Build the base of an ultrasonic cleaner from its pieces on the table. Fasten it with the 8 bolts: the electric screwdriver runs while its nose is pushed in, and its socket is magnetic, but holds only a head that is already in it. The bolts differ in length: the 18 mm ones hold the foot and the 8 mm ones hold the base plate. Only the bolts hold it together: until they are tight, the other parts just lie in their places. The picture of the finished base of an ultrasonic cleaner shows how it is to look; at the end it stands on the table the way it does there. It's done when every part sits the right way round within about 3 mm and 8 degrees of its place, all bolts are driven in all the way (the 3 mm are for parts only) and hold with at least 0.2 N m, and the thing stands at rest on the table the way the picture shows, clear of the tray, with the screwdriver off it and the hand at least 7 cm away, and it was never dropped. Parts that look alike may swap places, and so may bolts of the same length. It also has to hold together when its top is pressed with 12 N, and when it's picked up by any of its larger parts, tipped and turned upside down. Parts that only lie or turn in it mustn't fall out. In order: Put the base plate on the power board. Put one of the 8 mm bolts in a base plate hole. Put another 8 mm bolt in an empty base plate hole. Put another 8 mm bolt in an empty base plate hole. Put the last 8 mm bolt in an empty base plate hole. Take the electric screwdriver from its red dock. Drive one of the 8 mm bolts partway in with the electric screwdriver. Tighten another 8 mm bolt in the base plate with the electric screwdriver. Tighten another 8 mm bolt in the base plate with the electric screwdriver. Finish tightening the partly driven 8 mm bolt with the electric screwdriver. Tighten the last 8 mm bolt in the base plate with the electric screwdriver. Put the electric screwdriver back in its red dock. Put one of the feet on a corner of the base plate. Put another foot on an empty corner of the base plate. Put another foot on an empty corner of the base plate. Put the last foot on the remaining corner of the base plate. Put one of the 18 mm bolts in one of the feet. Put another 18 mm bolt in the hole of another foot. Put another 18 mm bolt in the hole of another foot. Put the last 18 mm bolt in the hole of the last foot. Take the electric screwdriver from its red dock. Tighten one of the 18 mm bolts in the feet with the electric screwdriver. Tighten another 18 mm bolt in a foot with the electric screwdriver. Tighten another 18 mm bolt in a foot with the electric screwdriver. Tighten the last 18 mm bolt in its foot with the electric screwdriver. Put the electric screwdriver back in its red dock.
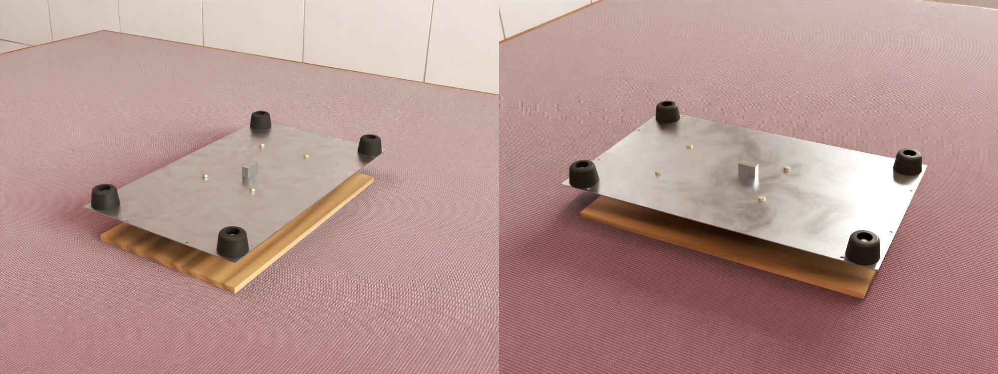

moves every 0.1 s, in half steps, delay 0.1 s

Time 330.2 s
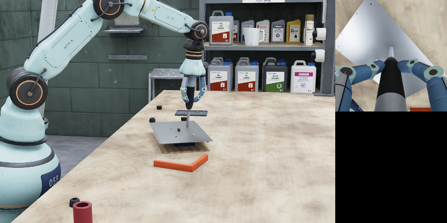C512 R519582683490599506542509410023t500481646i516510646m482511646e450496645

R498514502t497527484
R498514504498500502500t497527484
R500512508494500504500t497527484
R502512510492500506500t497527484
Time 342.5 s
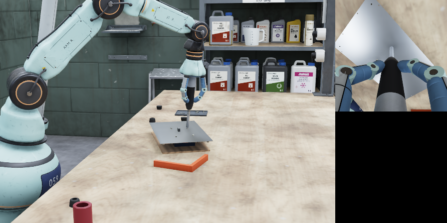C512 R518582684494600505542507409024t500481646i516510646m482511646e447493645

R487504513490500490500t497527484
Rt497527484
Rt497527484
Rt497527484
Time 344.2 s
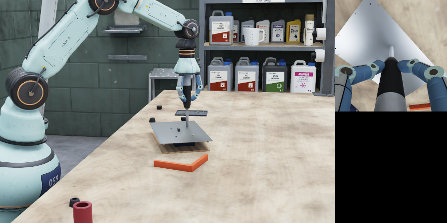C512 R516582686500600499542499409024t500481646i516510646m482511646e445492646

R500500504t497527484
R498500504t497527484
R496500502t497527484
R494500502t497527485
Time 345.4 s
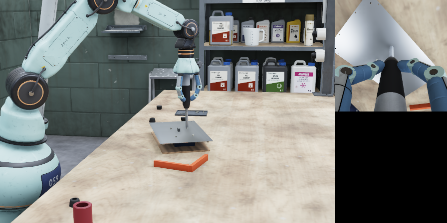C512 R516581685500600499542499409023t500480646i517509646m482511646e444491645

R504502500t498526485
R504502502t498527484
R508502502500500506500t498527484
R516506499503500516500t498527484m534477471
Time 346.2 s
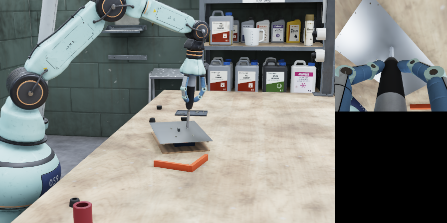C512 R519582685490600500542504409024t500481646i517510645m482511646e450497647

R496512506496500498500t498527484
R493510518486498495500t498526485m534476471
R485510521481498489500t498527484
R479510515487500483500t498527484
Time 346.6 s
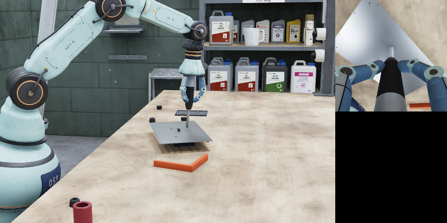C512 R518583687494600494542497409023t500481646i516510645m482511646e448496650

R474510501499500480500t497527484i472484480
R477508489511498481500t497527484
R487510481520498489500t497527484
R499510476522500501500t497527484
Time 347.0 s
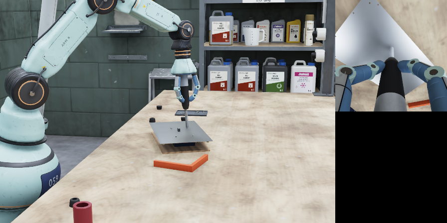C512 R514583687508600496542493410023t500481646i516510645m482511646e440488645

R511510479521500511500t497527484
R519510487513498521500t497526485
R520506495507498520500t497527484
R510502498503500512500t498526485
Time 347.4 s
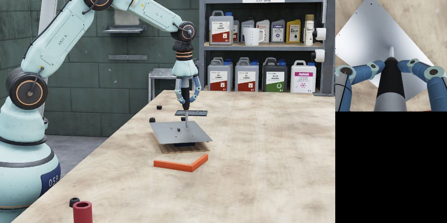C512 R516583683499600507543507410023t500481646i517510645m482511646e444490642

R500498506494502502500t498527484
R493500516484500495500t498527484
R493502520484500495500t498527484
Rt498527484
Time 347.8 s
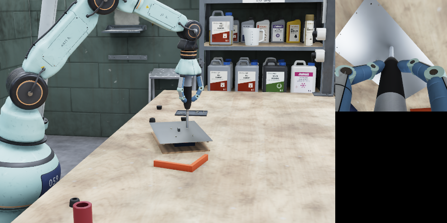C512 R516582685499600501542501409024t500481646i517510645m482511646e444491645

R500504502498500500500t498527484
Rt498527484
Rt498526485m534477471
Rt498527485
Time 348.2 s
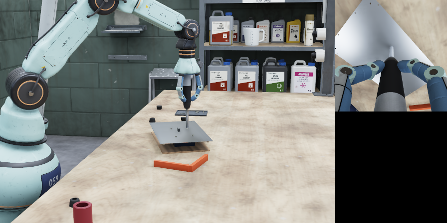C512 R516582685500600499542499409024t500481646i516510645m482510646e444491646

Rt498527484
Rt498527484
Rt498527484
Rt498527484
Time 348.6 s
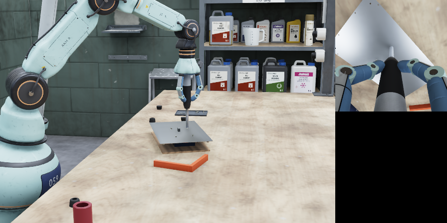C512 R516582685500600499542499409024t500481646i516510645m482510646e444491645

Rt498527484
Rt498527484
Rt498527484
Rt498527484
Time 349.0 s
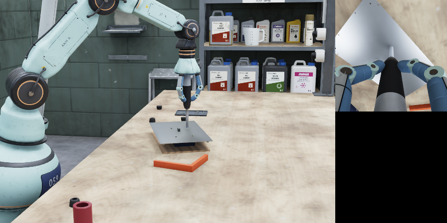C512 R516582685500600499542499409024t500481646i516510645m482510646e444491645

R498504502t498527484
R500502502t498527484
R500500502t498527484
R500498502t498527484
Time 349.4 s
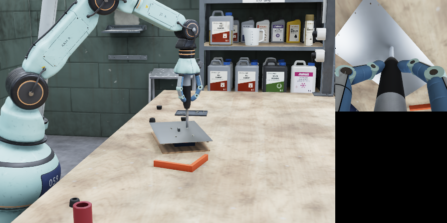C512 R516582685500600499542499409024t500481646i516510645m482511646e444491646

Rt497527484
R500496500t497527484
R498494500t497527484
Rt498527484
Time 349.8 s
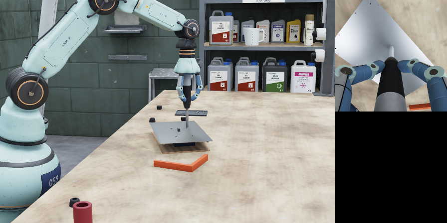C512 R516581686500600499542499409024t500481646i516510646m482511646e444491646

Rt498527484
Rt498527484
Rt498527484
Rt498527484
Rt498527484
R500494500t498527484
R500488500t498527484
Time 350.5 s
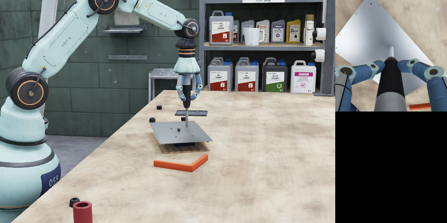C512 R516581686500600499542499409024t500481646i517510646m482511646e444491645

R498480498t498527484
R494474494t498527484
R494474494500502500500t498527484
R492478494t498527484
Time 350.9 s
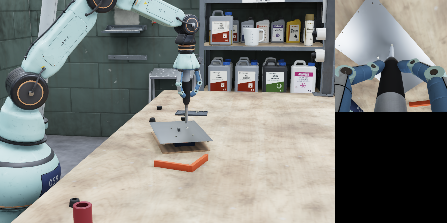C512 R515576685500600499541499409024t500481646i517510646m482511646e442489644

R494486496t498527484
Rt498527484
Rt498527484
Rt498527484
Rt498527484
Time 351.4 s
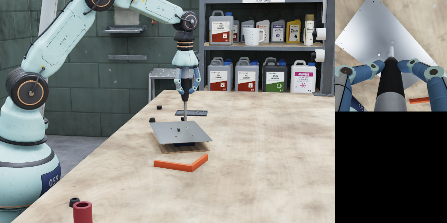C512 R514575684500600499541499409024t500481646i517510646m482511646e441488644

Rt498527484
Rt498527484
Rt498527484
Rt498527484
Rt498527484
Rt498527484
Rt498527484
Rt498527484
Rt498527484
Rt498527484
Rt498527484
Rt498527484
Rt498527484
Rt498527484
Rt498527484
Rt498527484
Rt498527484
Rt498527484
Rt498527484
Rt498527484
Rt498527484
Rt498527484
Rt498527484
Rt498527484
Rt498527484
Rt498527484
Rt498527484
Rt498527484
R504500498502500504500t498527484
R510506494506500508500t498527484
R520512489511500514500t498527484
R525516487515500517500t498527484
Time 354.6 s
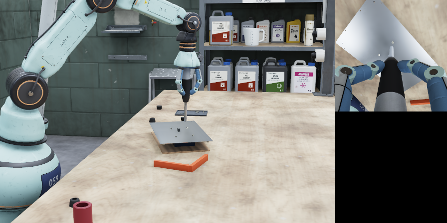C512 R516576683493600503541506409024t500481646i517510646m482511646e445491644

R527516487517500519500t498527484
R527516485517500519500t498527484
R525516485517500517500t498527484
R521516487515500515500t498527484
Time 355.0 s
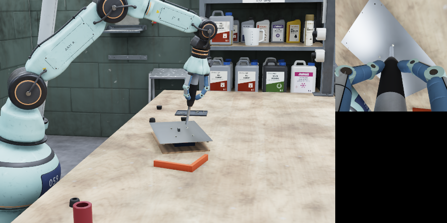C512 R522580680479597516539523411024t500481646i517510646m482511646e455500642

R514512491508500510500t498527484
R504510498t498527484
R498506500t498527484
R498504500500500500500t498527484
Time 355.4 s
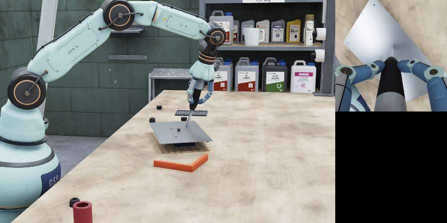C512 R523583680475595519538528412024t500481646i517510646m482511646e458504641

R498506500t498527484
R498508502t498527484
Rt498527484m534476471
R496506502t498527484
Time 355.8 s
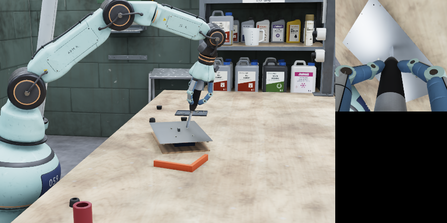C512 R523583680475595519538528412024t500481646i517510645m482511646e458504641

R496506502498500500500t498527484
R494504504498500498500t498527484
R490502506494500494500t498527484
R486500511492500490500t498527484
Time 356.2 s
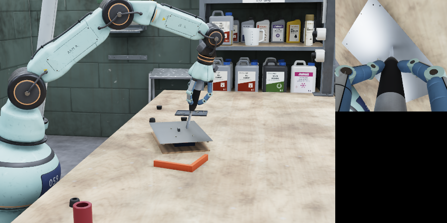C512 R522583680478596517538525411024t500481646i517510645m482510646e456502642

R483500513489500488500t498526485
R483500515487500487500t498527484
R483500515487500487500t498527484
R485500515487500487500t498527484
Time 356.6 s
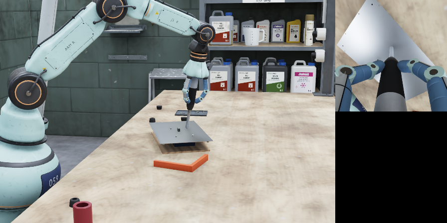C512 R519582683487599509540514410024t500481646i517510645m482510646e451496643

R485502515487500487500t498527484
R485504515487500487500t498527484
R487502513491500488500t498527484m534477471
R488502511494500492500t498527484
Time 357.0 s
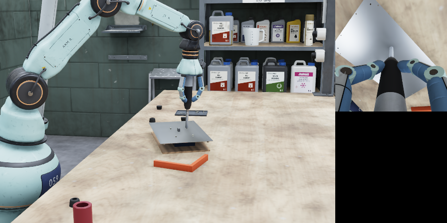C512 R517582685497600501541503409024t500481646i516510645m482510646e446492645

Rt498527484
Rt498527484
Rt498527484
Rt498527484
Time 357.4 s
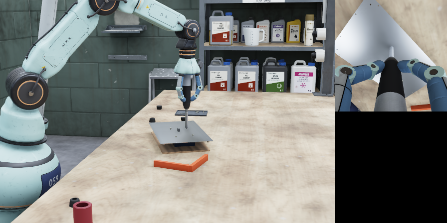C512 R516582686498600500541500409024t500481646i516510645m482511646e445492646

Rt498527484
Rt498527484
Rt498527484
Rt498527484
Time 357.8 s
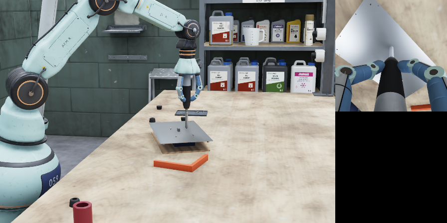C512 R516582686498600500541500409024t500481646i516510645m482511646e445492646

Rt498527484
Rt498527484
Rt498527484
R498506500t497527484
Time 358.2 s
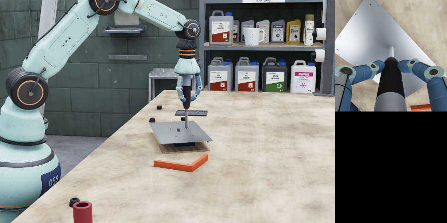C512 R516582686498600500541500409024t500481646i516510645m482511646e445492646

R498508500t497527484
R500510500t498527484
R500512500t498527484
R500512500t498527484
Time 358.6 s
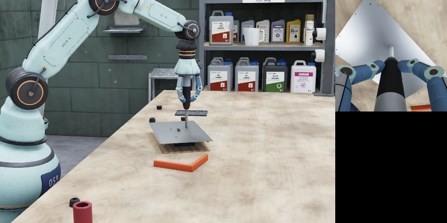C512 R516583686499600500541500409024t500481646i516510645m482511646e445492646

Rt498527484
Rt498527484
R500510502t497527484
Rt498527484
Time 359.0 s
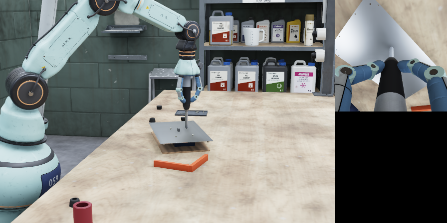C512 R516583686499600500541501409023t500481646i516510645m482511646e445492646

Rt497527484
Rt497527484
Rt497527484
Rt497527484
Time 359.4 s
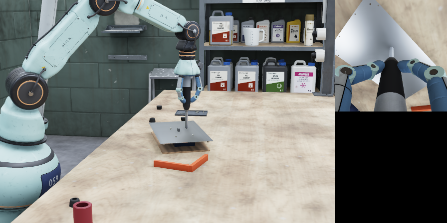C512 R516583686498600500541500409024t500481646i516510645m482511646e445492646

R498510500t497527484
Rt497527484
R500510500t497527484
Rt497527484
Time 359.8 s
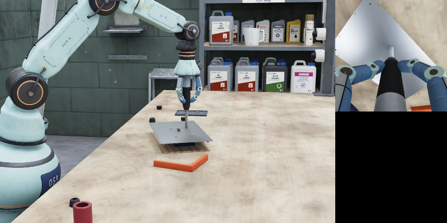C512 R516583686499600500541500409023t500481646i516510645m482511646e445492646

Rt497527484
Rt497527484
R498510500t497527484
Rt497527484
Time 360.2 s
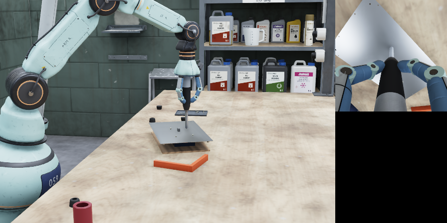C512 R516583686499600500541501409023t500481646i517510645m482511646e445492646

R500510502t498527484
Rt498527484
Rt497527484
Rt497527484
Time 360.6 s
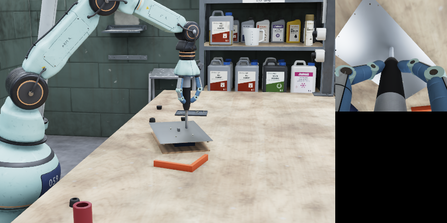C512 R516583686499600500541500409024t500481646i516510645m482511646e445492646

R500510502t497527484
Rt497527484
R500510500t497527484
Rt497527484
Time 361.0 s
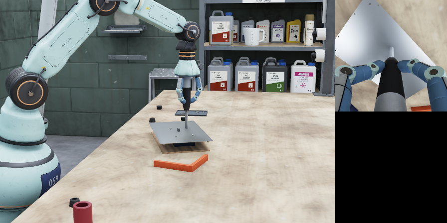C512 R516584686499600500541500409023t500481646i516510645m482511646e445492646

R500510502500500500500t497527484
R500512502t497527484
Rt497527484
R500512500t497527484
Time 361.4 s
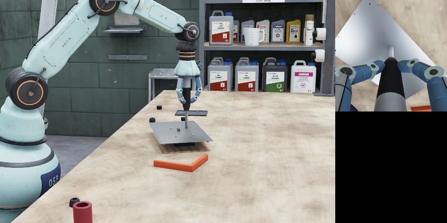C512 R516584686499600500541500409023t500481646i516510645m482511646e445492646

Rt497527484
Rt498527484i471485480m533476472
Rt498526485i466491480m532470466
Rt498526485i464493480m529469467
